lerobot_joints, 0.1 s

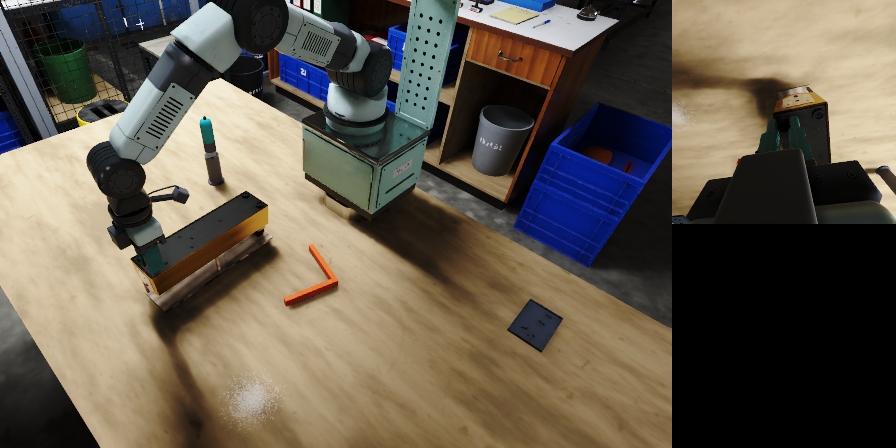R joints -5 55 -11 80 12 47 -10, 577 -44 144, 0 0 -100, 0 -100 0, 18. Camera 754 585 790, -55 -48 -68, -69 72 4
{"j1.pos": -5.4, "j2.pos": 54.6, "j3.pos": -11.2, "j4.pos": 79.8, "j5.pos": 12.5, "j6.pos": 47.0, "j7.pos": -9.9, "grip.pos": 19}

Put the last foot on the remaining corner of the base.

{"j1.pos": -5.4, "j2.pos": 55.0, "j3.pos": -11.1, "j4.pos": 80.1, "j5.pos": 12.6, "j6.pos": 46.2, "j7.pos": -10.0, "grip.pos": 15}
